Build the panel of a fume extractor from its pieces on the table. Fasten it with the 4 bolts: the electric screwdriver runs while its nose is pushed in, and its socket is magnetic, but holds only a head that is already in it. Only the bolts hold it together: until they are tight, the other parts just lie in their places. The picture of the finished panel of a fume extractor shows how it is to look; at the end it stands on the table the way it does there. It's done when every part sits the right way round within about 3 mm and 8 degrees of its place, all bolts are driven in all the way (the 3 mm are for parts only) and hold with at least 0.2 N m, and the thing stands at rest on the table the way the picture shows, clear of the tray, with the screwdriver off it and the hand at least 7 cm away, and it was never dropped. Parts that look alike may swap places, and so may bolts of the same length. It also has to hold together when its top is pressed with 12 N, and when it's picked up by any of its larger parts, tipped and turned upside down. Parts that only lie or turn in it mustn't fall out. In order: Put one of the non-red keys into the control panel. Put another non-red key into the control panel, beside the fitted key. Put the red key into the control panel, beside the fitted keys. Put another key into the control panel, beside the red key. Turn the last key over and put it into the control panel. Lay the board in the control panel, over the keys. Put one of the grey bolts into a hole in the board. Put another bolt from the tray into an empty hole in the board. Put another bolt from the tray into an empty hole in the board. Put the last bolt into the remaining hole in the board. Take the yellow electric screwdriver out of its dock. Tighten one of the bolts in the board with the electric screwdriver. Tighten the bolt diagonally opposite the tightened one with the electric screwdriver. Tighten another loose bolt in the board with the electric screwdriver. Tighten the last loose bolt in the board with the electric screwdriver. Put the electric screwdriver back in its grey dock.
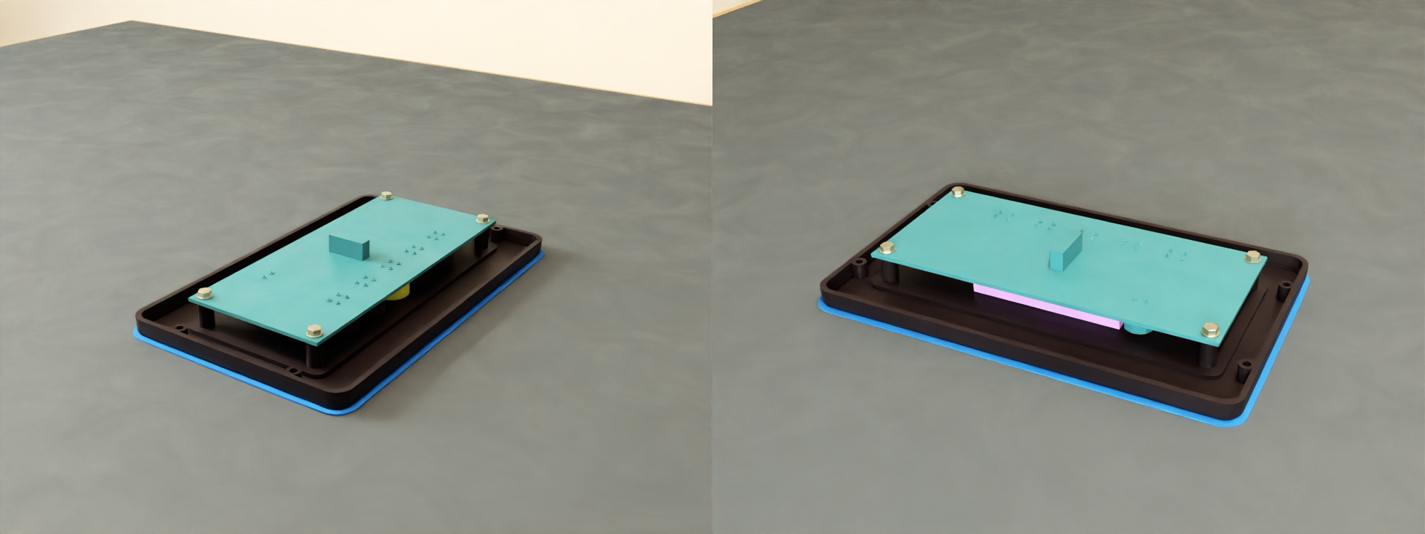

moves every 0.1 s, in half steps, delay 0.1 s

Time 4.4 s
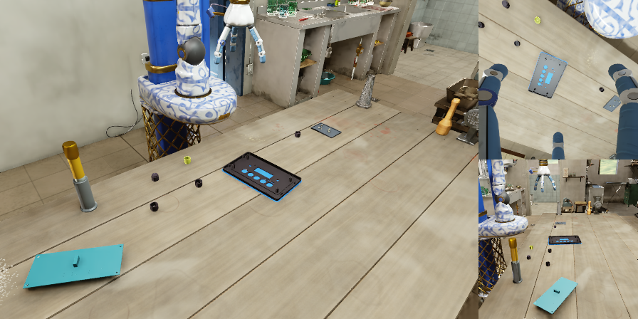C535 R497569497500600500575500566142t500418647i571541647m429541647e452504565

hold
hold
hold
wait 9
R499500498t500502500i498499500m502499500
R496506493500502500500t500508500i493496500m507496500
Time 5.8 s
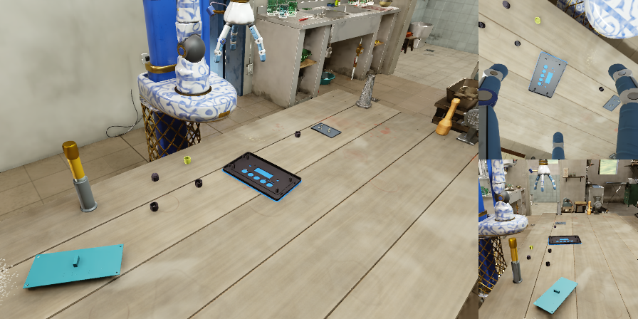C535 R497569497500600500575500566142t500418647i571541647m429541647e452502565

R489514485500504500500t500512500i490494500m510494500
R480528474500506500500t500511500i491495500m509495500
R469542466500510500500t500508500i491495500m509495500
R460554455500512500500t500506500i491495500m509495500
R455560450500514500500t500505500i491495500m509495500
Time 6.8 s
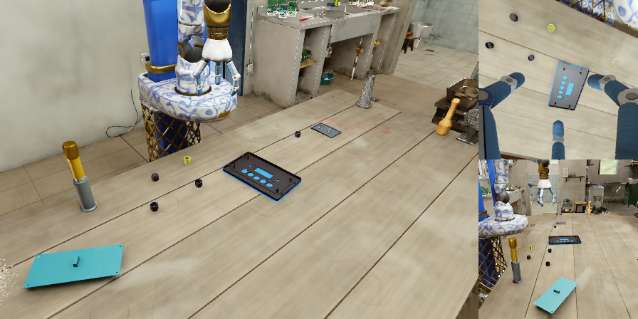C535 R481592477500600501586500551092t500442647i545526647m455526647e461504552

R448564442498516500500t500508500i490494500m510494500
R448564444498516501500t500508500i489494500m511494500
R449562448498516501500t500510500i494497500m506496500
R451562449498516500500t500512499i495497499m505497499
R452562443498516500500t500512499i496498499m504498499
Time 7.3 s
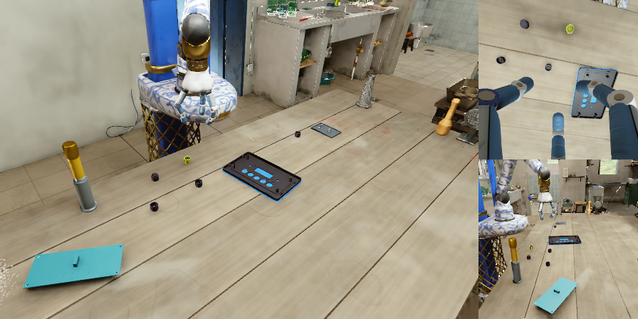C535 R468609463500600501593500538061t500455647i531518647m469518647e467510535

R453564441498516500500t500503499i494496498m506497498
R452568443498516500500t500512497i480489493m520489493
R452568443498516501500t500524491i468482483m532482483
R453568441498514501500t500529487i467481478m533481478e496558431
R455566441498514500500t500493504i516509507m484509507
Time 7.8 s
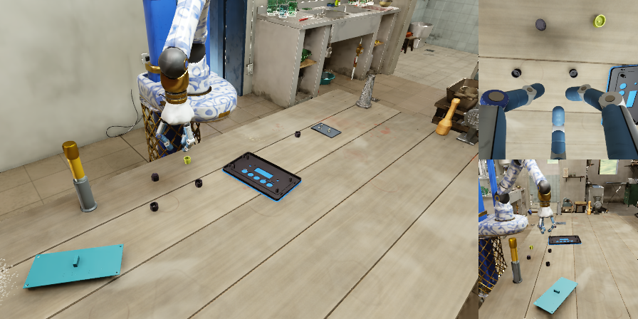C535 R455627448500600501597500523018t500475643i511507640m489507640e467522516

R453564441498516500500
R453562441498518500500
R456558444498516500500
R461556451498514500500t500500499i503502500m497502500
R466550461498512501500
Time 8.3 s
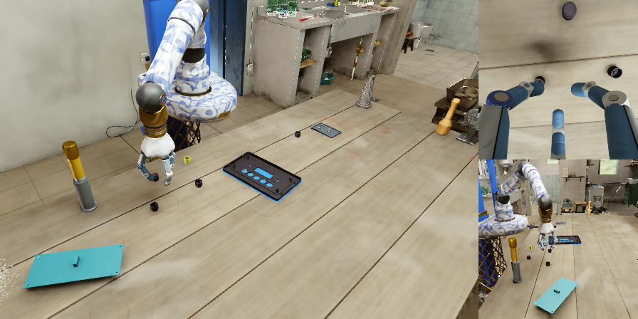C535 R442644432500600502600499509045t500469647i526515647m474515647e462540498

R476538471496508501500t500500499
R484524480496506499500
R493510488
hold
hold
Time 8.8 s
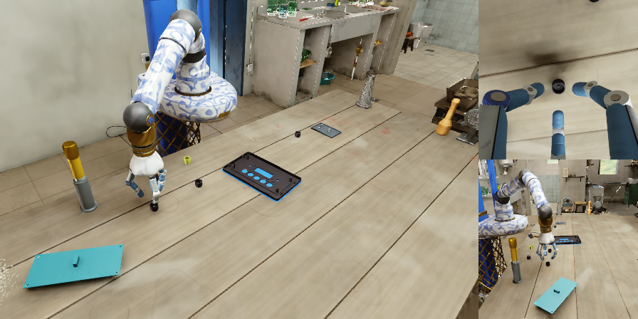C535 R436653425500600501600500502046t500469646i527515646m473515646e458550492

hold
R500500500
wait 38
R500502500
R500508500
R502516499
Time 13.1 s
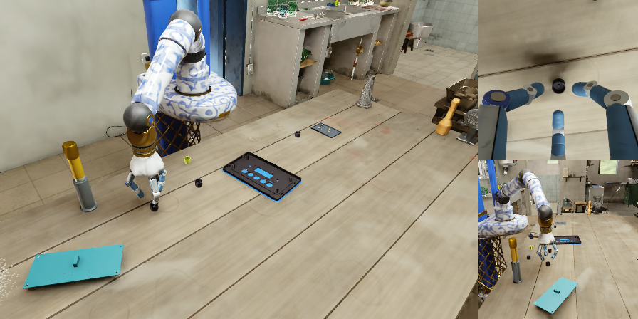C535 R436653425500600500600500502046t500469646i527515646m473515646e458550492

R505526497
R505534497
R502534499
R502528499e506520491
R502518500
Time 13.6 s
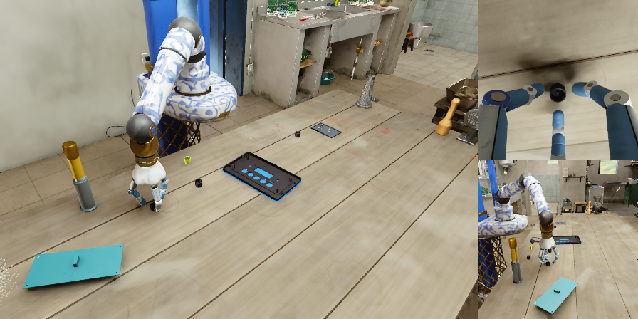C535 R437660424500600500600500502046t500469646i527515646m473515646e458554490

R500508500
hold
hold
Rt500502500i498499500m502499500
Rt500508500i493496500m507496500
R500500500t500511500i490494500m510494500
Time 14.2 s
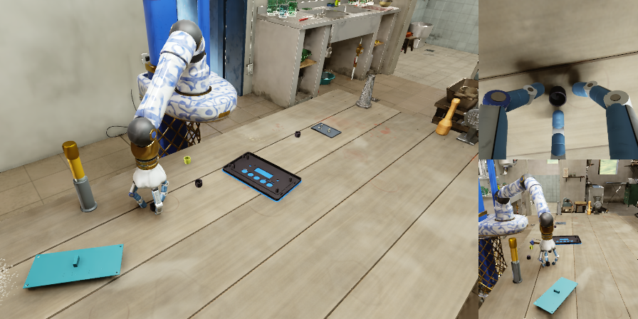C535 R437663424500600500600500502043t500471646i526515646m474515646e459556490

Rt500511500i490494500m510494500
Rt500506500i495497500m505497500
Rt500503499i495497498m505497498
Rt500506497i491495495m508495495
Rt500508496i489494494m510494494
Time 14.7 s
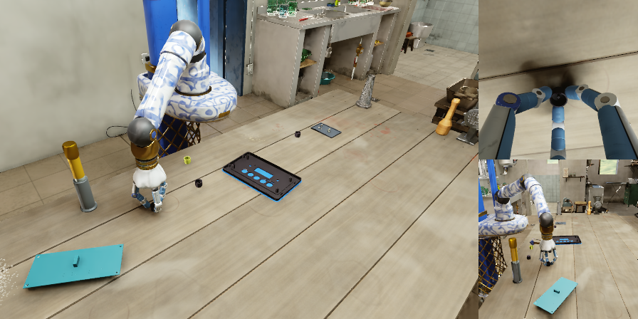C535 R437663424500600500600500502022t500481646i517510646m484509646e459556490

Rm509495495
Ri491495496m509496496
hold
Ri491494496
hold
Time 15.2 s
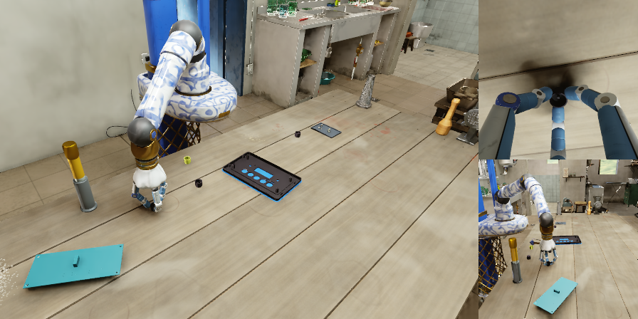C535 R437663424500600500600500502020t500482646i516509646m485509645e459556490

hold
Rm508495496
hold
hold
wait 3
R500494502
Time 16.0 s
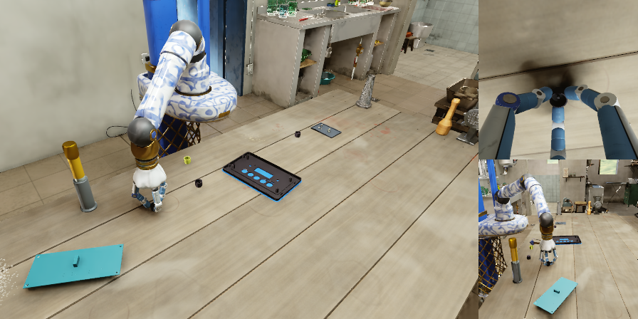C535 R437663424500600500600500502020t500482646i516509646m485509645e459556490

R500486502m508495497
R502472500i490494495
R504460499
R513456507500498500500
R522458518500496502500i491494495
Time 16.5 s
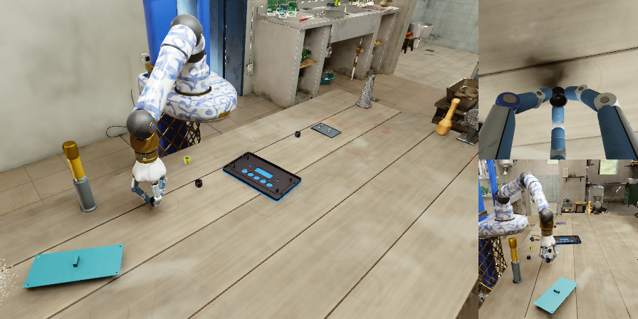C535 R438657425500600500600500502020t500482646i516509646m484509646e459553491

R540466530500494502500
R556476541500494502500
R570488550499492504500
R579494557497490503500e555458543
R578498559497490503500
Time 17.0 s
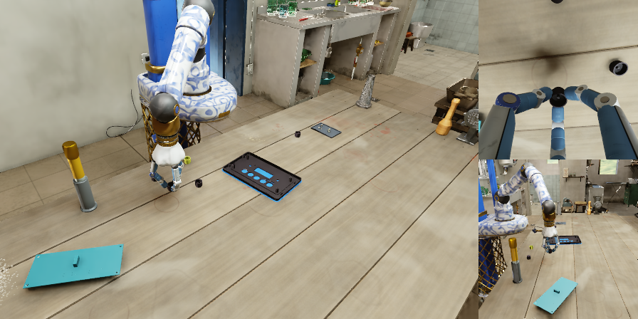C535 R452650435498600498600502508020t500482646i516509646m484508646e467540499

R576500560499490504500
R576500560499490504500
R578500559499490504500m509496496
R585502558499490504500
R586506559499490504500
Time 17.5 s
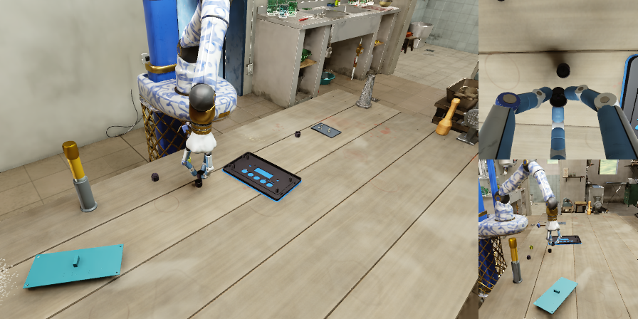C535 R473650451495600495598506518020t500482646i516509646m484509646e480531511

R586504559497490503500m509495496e552486548
R584498560497490503500
R581496557500490502500
R575498556499490504500
R566500549499492504500i491495496
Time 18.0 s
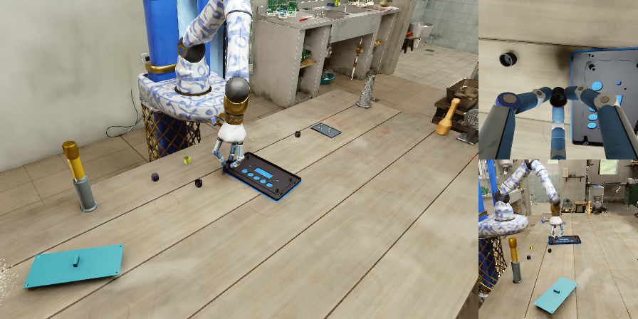C535 R495650466492599492596510526020t500482646i516509646m485509646e493527524

R561500546500494502500e537500542
R545500534500494502500
R531500524
R514500512
R505500505
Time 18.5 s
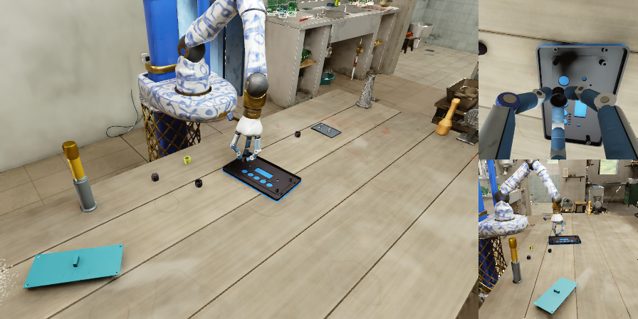C535 R507650476490599490594512531020t500482646i516509646m485509646e501527534

hold
hold
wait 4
Rm508494495
hold
hold
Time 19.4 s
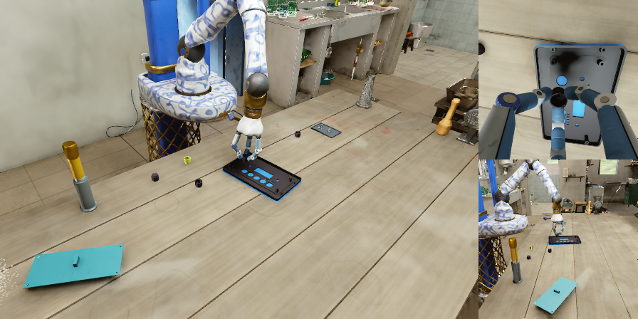C535 R507650476491599490594512531020t500482646i516509646m484509646e501527534

Rm508495496
hold
Ri492494496
hold
hold
hold
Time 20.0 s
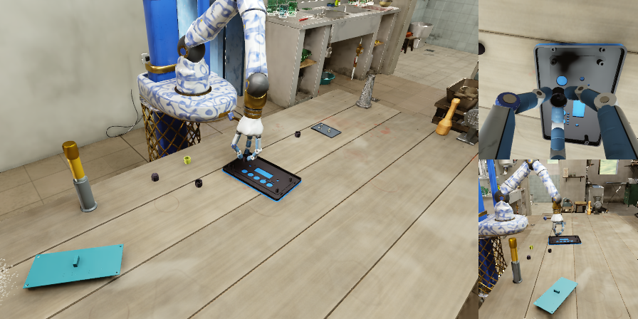C535 R507650476491599490594512531020t500482646i516509646m484508646e501527534

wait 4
Rm508496496
hold
hold
Rm508495496
Ri491495496
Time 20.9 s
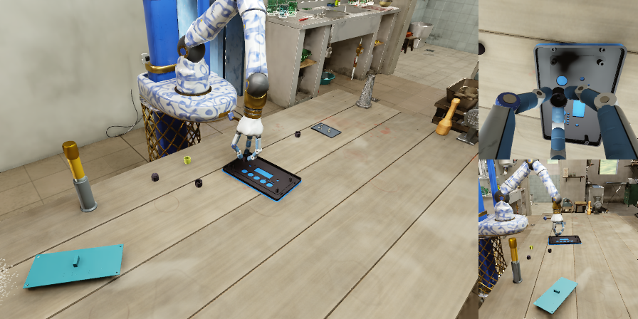C535 R507650476491599490594512531020t500482646i516508646m485509646e501527534

hold
hold
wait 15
R500502500
R500510498
R501522496
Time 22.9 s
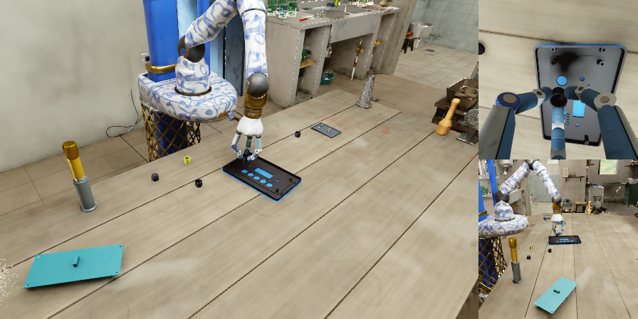C535 R507650476491599490594512531020t500482646i516509646m485509646e501527534

R502534499
R502536500
R500528500
R498518500m507495497
R500512502
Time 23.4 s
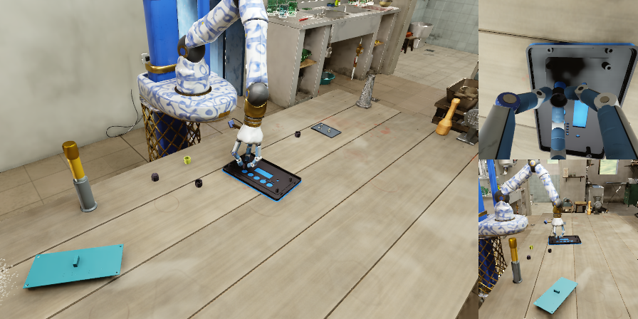C535 R508658476490599491594512531020t500482646i516509646m485509646e503531530

R500508502
R498508500m508495496
R498508500
hold
R500502502
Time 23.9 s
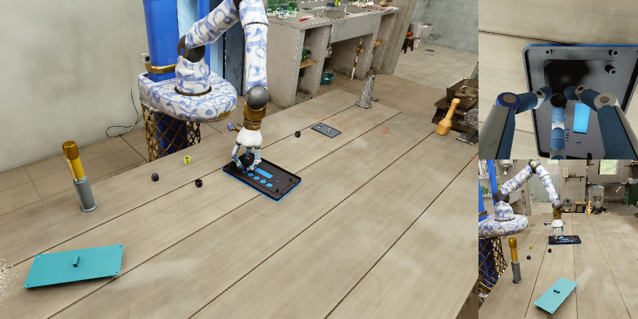C535 R507661476491599490594512531020t500482646i516509646m484508646e504533529

R500502502
hold
R502500500
R502500500500500498500i492494496
R500500498505500495500
